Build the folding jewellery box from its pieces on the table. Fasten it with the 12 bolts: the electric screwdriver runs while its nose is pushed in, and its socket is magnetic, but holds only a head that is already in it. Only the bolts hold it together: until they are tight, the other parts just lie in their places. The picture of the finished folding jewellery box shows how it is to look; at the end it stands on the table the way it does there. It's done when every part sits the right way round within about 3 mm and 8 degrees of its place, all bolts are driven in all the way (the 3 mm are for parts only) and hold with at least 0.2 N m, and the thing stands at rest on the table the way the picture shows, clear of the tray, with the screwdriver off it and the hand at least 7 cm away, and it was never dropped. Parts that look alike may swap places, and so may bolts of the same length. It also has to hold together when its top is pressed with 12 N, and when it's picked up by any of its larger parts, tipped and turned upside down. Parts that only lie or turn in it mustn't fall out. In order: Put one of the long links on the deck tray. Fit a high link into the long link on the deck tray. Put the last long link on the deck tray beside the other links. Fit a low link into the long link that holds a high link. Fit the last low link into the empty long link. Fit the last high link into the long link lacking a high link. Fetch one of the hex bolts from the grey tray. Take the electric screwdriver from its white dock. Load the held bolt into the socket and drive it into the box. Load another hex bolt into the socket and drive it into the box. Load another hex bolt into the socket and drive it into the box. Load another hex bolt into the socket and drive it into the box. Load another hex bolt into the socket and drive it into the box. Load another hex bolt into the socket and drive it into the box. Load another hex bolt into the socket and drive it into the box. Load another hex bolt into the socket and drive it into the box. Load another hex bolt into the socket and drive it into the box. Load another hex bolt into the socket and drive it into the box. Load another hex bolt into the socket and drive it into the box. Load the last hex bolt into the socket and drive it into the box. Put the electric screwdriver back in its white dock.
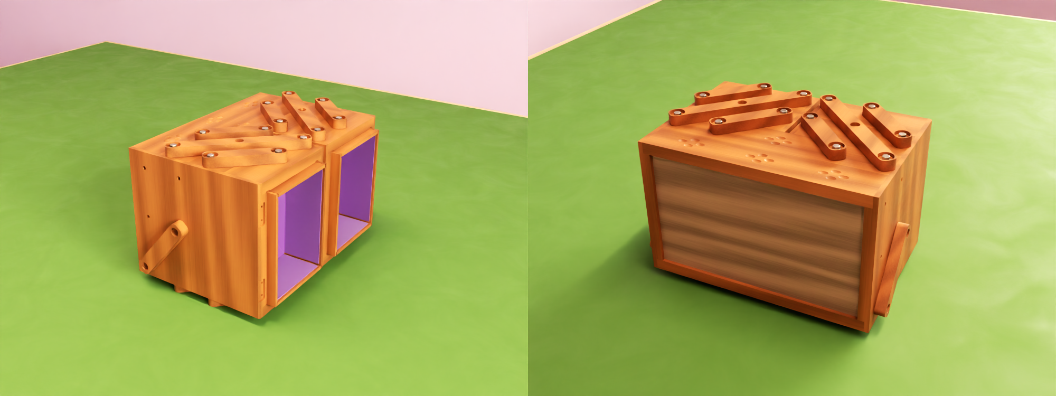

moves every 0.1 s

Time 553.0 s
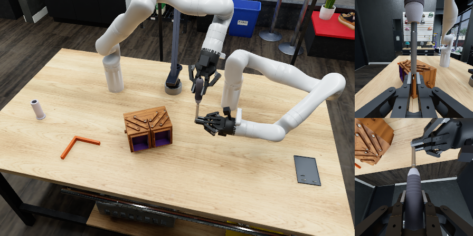C545 R522674459472576441590500457028e468617525 L524715460402497521522499598008e663686481

R490490502e488492499 L515501496
R477492505 L527503492500500497500
R464499508 L537505488499501494500
R454504509 L545509485498500489500
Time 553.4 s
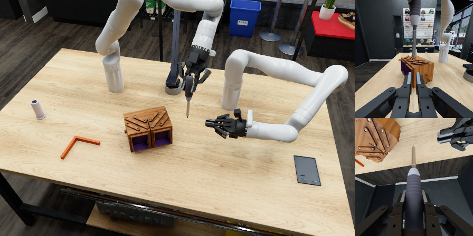C545 R510673461472575440590499457028e459610525 L537717456402503521521499598008e665680486

R449506510 L547512483497500484500
R447506510 L549513481496501482500
R448505510 L549513481497501482500
R449505510 L549513481497500481500
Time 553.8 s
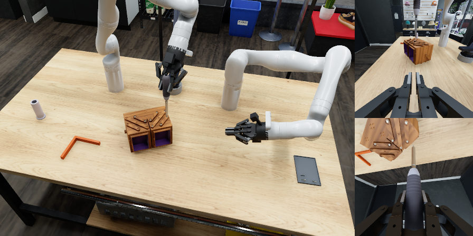C545 R488676464472575440590499457028e439598532 L559722448406529520520498598008e664661492

R449505510 L549512481496501481500
R450505511 L549512481496501482500
R450506512 L549513482497500482500
R449507512 L548513481497500481500
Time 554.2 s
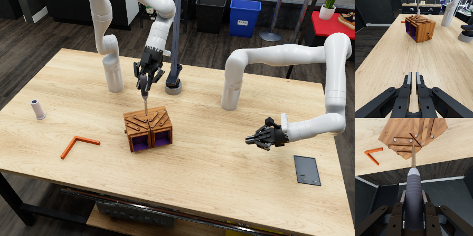C545 R465679469472575440590499457028e423591545 L580728441417553518519497598008e659648494

R448508511 L548512481496500481500
R451508510 L549512481496500481500
R459509509 L550513482496500481500
R474509506 L549513481496501481500
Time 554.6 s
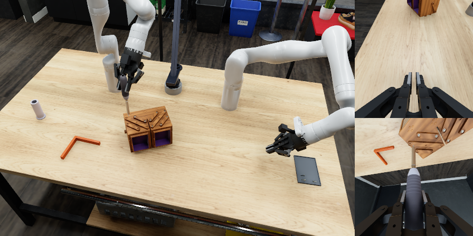C545 R446683473472575441590499457028e413588562 L601733433435574514519498598008e654640493

R488509503 L550513481496500481500
R496505501 L549513481496500481500
L550513480496500481500
L550512480496500481500
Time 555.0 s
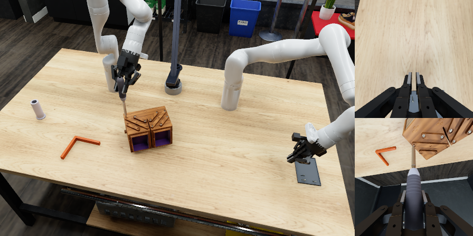C545 R444685473472575441590499457028e413587563 L623739425457590510518498598008e649636490

L551512481496500481500
L551510480495500481500
L549510480495500481500
L545515483495500481500
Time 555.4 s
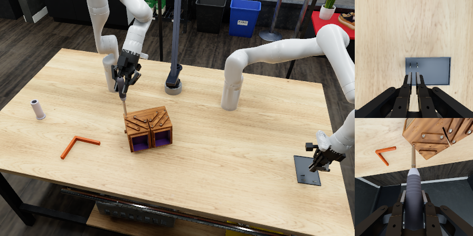C545 R444685473472575441590500457028e413588563 L644744418482598504517499599008e645634486

L537520486496501482500
L523520492497500486500
L508516495497500491500
L502510498
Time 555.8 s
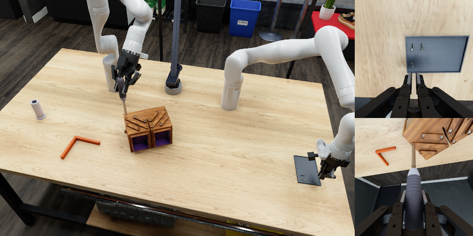C545 R444685473472575441590499457028e413588563 L653752415499600500517500599008e642633482

hold
hold
hold
hold
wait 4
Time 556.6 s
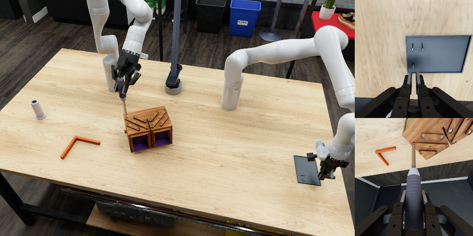C545 R444685473472575441590499457028e413588563 L653752415500600500517500599008e642633482

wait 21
R500500500
R500502499 L499502501498497500500
R500503498 L497506502496494501500
R500503499 L497511502493491501500
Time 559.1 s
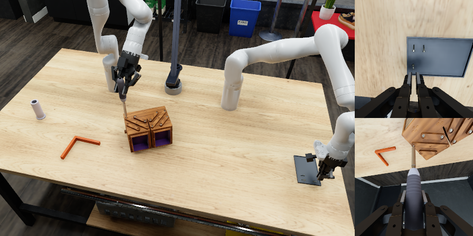C545 R444686472472575441590499456028e413588562 L652754415499600496511504599008e642632483

R500503500 L497513501492490502500
L499511501
R500501500 L500508501498498501500
R501501499 L499506500500499500500
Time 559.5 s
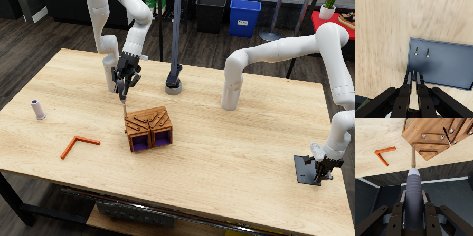C545 R444687472472575441590499457028e413588562 L651758415498599490503510599008e644632486

L501506500
R501501500 L500503499
R501501501 L501502501501500500500
R500501501 L500501501504500499500
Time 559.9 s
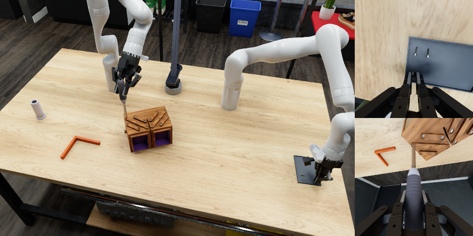C545 R444687472471575441590500456028e413588561 L652760415499600491503509600008e644633485

R499501501 L500501501507500499500
R499501499 L499501502507501499500
L501501504505500499500
R500502499 L499501503
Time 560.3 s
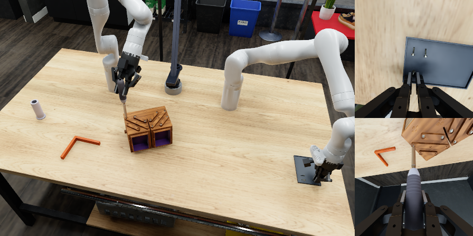C545 R444687472472576441590500457028e413588561 L652760416500600500503500600008e642635480

R501503501 L500500503
L500499500
R500503500 L501500498
L500501498
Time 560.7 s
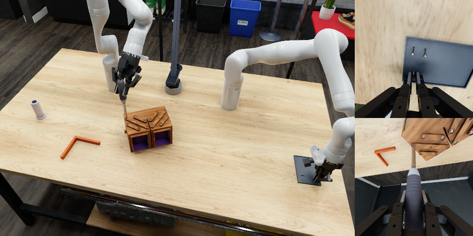C545 R444688472472575441590500457028e414588561 L652760416500600500503500600008e642635480

L499502499
hold
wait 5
R500501501
R500498501
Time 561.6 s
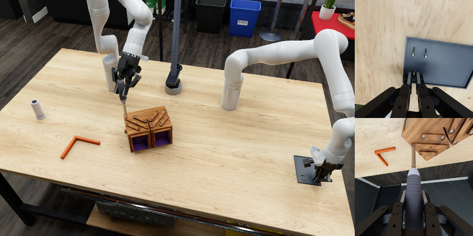C545 R444687472472575441590500456028e413588561 L652760416500600500503500600008e641635480

R500497501
R500495500
hold
R500499500
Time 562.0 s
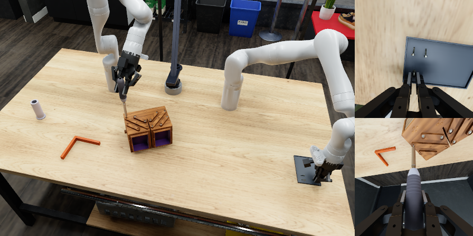C545 R444686473472576441590499457028e413588562 L652760416500600500503500600008e641635480

R500502500
R500502500
R501501500
hold
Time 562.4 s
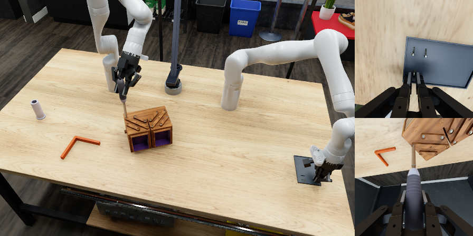C545 R444687472472575441590499456028e413588561 L652760416500600500503500600008e641635480

hold
R500500501
hold
R499500499
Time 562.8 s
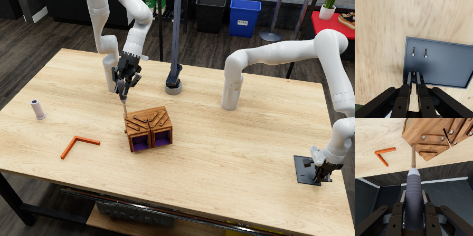C545 R444688473472575441590499457028e413588561 L652760416500600500503500600008e641635480

hold
R501500499
R502500500
R501500501
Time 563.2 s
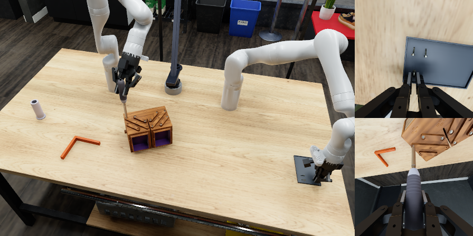C545 R445688472472576441590500456028e414588561 L652760416500600500503500600008e641635480

R500501501
R500502500
hold
hold
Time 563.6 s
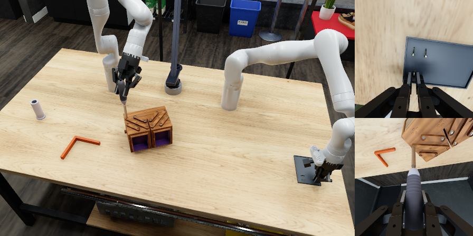C545 R444688472472576441590500457028e414588560 L652760416500600500503500600008e641635480

hold
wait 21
L500501500500500500495
hold
hold
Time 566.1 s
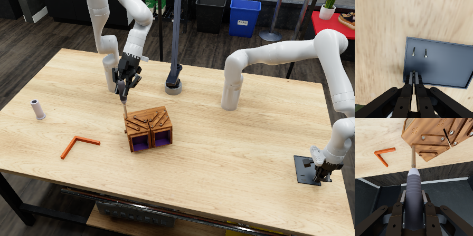C545 R444688472472576441590500457028e414588560 L651760416500600500503500600002e641635480

hold
R500501500
R500504500
R500506501
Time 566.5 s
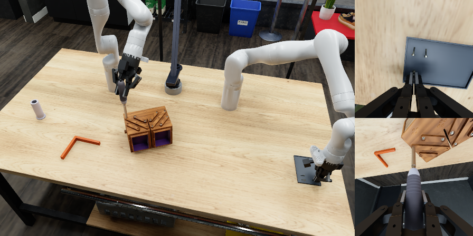C545 R444689472472575441590500456028e414588560 L651760416500600500503500600002e641635480

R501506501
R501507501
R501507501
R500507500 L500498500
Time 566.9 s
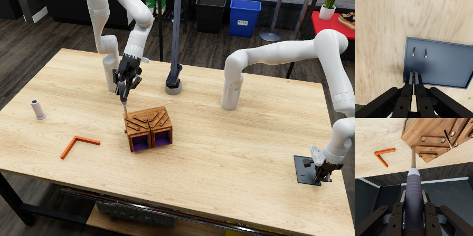C545 R445690473471575440590500456028e414588559 L651760416500600500503500600002e641635480

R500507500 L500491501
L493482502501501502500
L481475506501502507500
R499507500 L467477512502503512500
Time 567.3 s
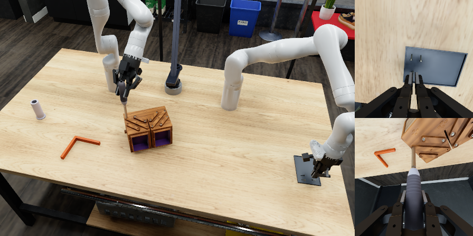C545 R445690473471575441590500457028e414588559 L646752418493600501505499600005e641632483

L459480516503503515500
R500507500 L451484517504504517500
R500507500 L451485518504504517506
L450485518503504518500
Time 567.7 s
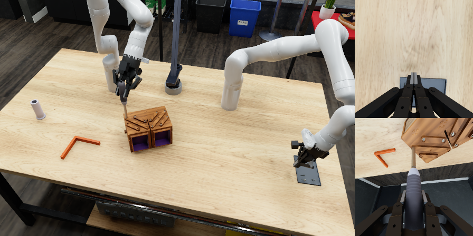C545 R445690473471575441590500457028e414588558 L625745425470595506511497599000e644630488

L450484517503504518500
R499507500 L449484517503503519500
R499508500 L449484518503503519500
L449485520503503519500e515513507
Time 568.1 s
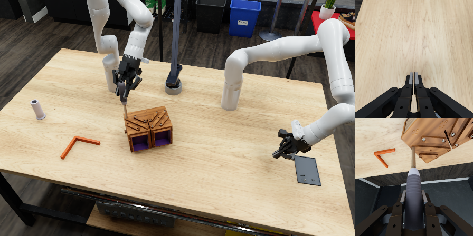C545 R445691473471575441590500457028e414588558 L603738433447584512517497598002e648632492

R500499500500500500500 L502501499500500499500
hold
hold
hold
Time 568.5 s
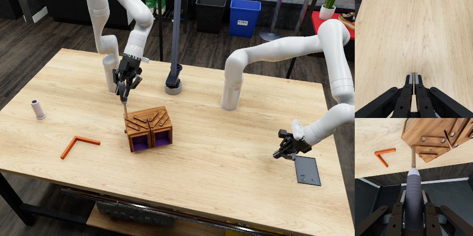C545 R445690473471575441590501457028e414588559 L606739431450586511516497599002e648633492

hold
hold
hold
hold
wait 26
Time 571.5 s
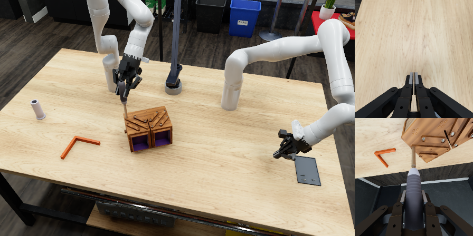C545 R445690473471575441590501457028e414588559 L607739431450586511516497599002e648632492

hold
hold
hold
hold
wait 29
